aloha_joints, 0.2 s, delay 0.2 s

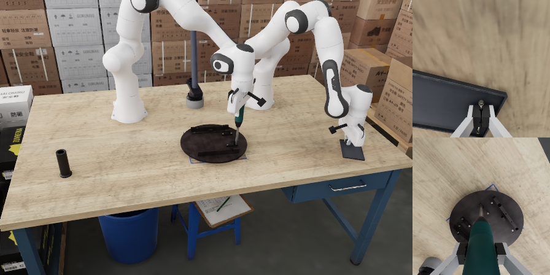R joints 55 16 -6 117 3 45 -1, 452 87 204, 1 2 -100, 74 -67 0, 36. L joints -9 35 -19 127 28 23 30, 518 632 15, 0 0 -100, -99 17 0, 2. Camera 1710 -426 961, -80 23 -56, 26 97 4
[-0.149, 0.605, -0.328, 2.213, 0.491, 0.397, 0.519, 0.02, 0.953, 0.286, -0.105, 2.046, 0.045, 0.794, -0.020, 0.45]

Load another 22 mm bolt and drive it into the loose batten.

[-0.149, 0.605, -0.328, 2.213, 0.491, 0.397, 0.519, 0.01, 0.953, 0.291, -0.105, 2.050, 0.043, 0.786, -0.019, 0.33]
